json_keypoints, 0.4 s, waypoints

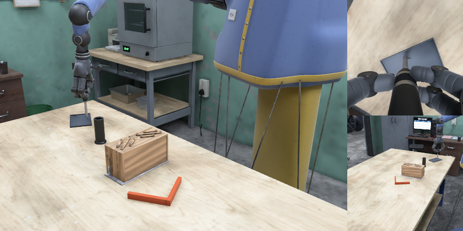R 706 -386 118, 2 -7 -100, 60 80 -5, 15, tips 0 -23 158, 15 15 158, -15 13 159. Base. Camera 940 1100 593, -39 -85 -37, -91 41 0
{"arm": {"points": [703.0, -377.4, 238.1, 695.4, -400.6, 119.3, 716.4, -372.3, 117.7], "thumb": [0.0, -23.4, 158.5], "index": [15.2, 15.4, 158.3], "middle": [-15.2, 13.3, 159.1]}, "base": [0.0, 0.0, 0.000]}

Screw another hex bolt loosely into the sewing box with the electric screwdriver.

{"arm": {"points": [702.1, -366.7, 237.4, 703.3, -382.6, 118.1, 710.1, -363.5, 117.3], "thumb": [0.0, -11.6, 152.9], "index": [15.2, 4.5, 152.3], "middle": [-15.2, 4.6, 155.5]}}
